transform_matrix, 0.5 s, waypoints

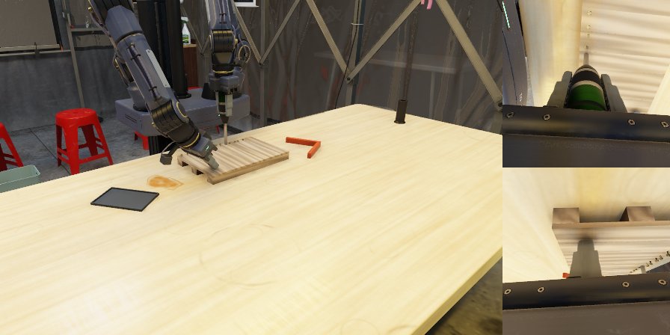R 447 -156 43, -7 61 -79, -99 -12 0, 0. L 292 -7 150, 0 1 -100, 100 3 0, 38. Base. Camera 1322 -703 477, -72 57 -40, 62 78 0
right matrix: 0.100 -0.992 -0.074 0.447 -0.780 -0.125 0.613 -0.156 -0.617 -0.003 -0.787 0.043; gripper: 0.000
left matrix: -0.026 1.000 -0.004 0.292 1.000 0.026 0.006 -0.007 0.007 -0.004 -1.000 0.150; gripper: 0.038
base: 0.000 0.000 0.000

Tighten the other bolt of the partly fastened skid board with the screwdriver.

right matrix: 0.100 -0.992 -0.074 0.447 -0.784 -0.124 0.609 -0.156 -0.613 -0.002 -0.790 0.041
left matrix: -0.026 1.000 0.000 0.292 1.000 0.026 0.003 -0.010 0.003 0.000 -1.000 0.165; gripper: 0.028
